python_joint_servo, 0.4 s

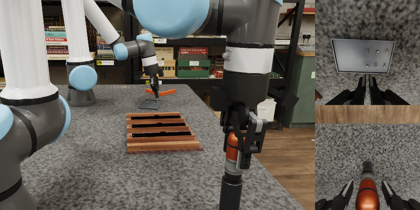R joints -20 0 118 118 90 -20, 523 -444 163, -1 0 -100, 0 -100 0, 62. L joints -17 -3 146 154 83 -30, 449 373 60, 22 -6 -97, 23 97 -1, 6. Camera 337 -841 379, 9 95 -30, 100 -9 1
right.servo_j([-0.346, 0.000, 2.061, 2.057, 1.571, -0.347])
right.gripper.move(0.062)
left.servo_j([-0.305, -0.055, 2.551, 2.688, 1.456, -0.527])
left.gripper.move(0.006)

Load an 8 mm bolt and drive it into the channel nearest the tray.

right.servo_j([-0.346, 0.001, 2.064, 2.061, 1.571, -0.347])
right.gripper.move(0.021)
left.gripper.move(0.008)
